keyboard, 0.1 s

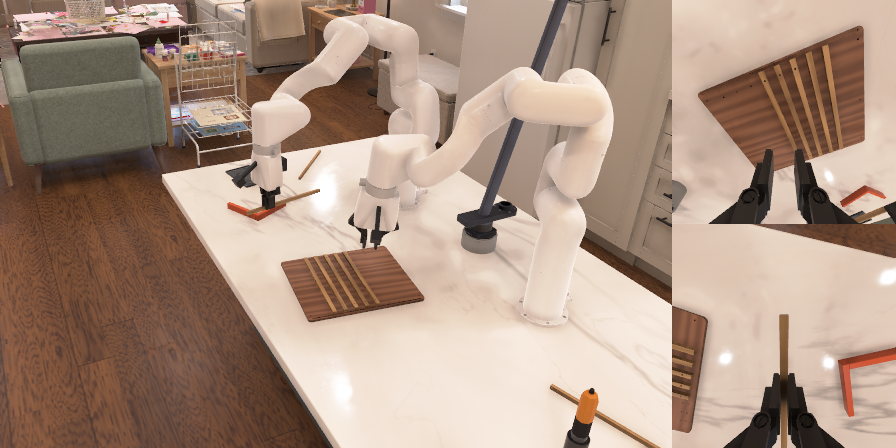R -172 853 1653, 0 100 -2, -62 1 78, 6. L 106 817 1388, -9 98 17, -99 -10 3, 22. Camera 1740, 1 49 87, 100 -2 0

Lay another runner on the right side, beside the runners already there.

R> d6 r20 s3 k1 q3 x6 L> r11 s1 i1 e4 j2
